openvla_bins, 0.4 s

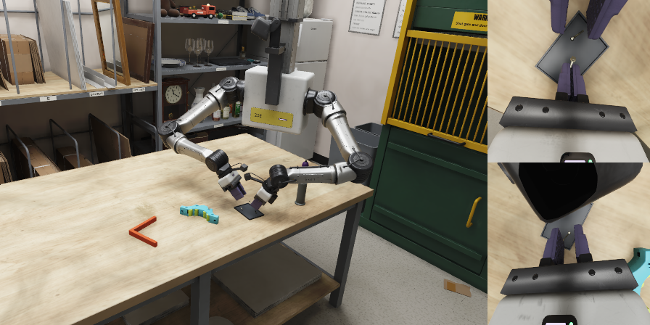R -15 135 1619, 55 83 11, -34 35 -87, 20. L 51 176 1613, -50 70 51, 37 -35 86, 2. Base. Camera 834, 7 -92 -39

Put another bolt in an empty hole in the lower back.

138 135 129 127 129 126 55 128 128 128 129 123 130 0 128 128 128
